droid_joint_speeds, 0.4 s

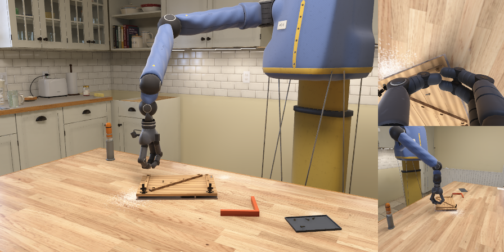R joints 84 16 -128 69 -51 7 -64, 864 -131 67, 0 0 -100, -85 -53 0, 0, tips 0 -10 158, 15 8 160, -15 6 160. Torso joints 927. Base. Camera 1505 1152 523, -54 -82 -19, -83 55 0

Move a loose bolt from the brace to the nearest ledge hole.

[-0.11, 0.00, 0.07, -0.11, -0.01, -0.03, -0.12, 1.00, 0.000, 0.000, 0.000, 0.000, 0.000, 0.000, 0.000, 0.000, 0.000, 0.013, 0.000, 0.000, 0.000]
